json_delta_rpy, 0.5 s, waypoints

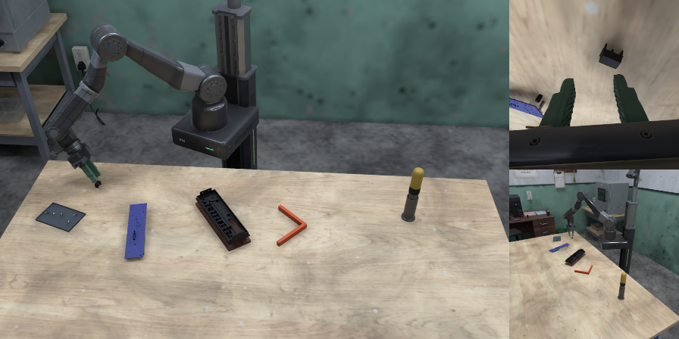R 509 -234 57, -2 53 -85, -83 -49 -28, 40. Base. Camera 1584 1017 1344, -68 -37 -64, -46 89 -2

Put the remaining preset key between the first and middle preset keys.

{"arm": {"position": {"x": -1.0, "y": -14.0, "z": -8.5}, "rotation": {"roll": 11.0, "pitch": 14.4, "yaw": -10.2}, "grip": 0.41}, "base": {"forward": -0.1, "left": 0.1, "turn_left": 0.0}}
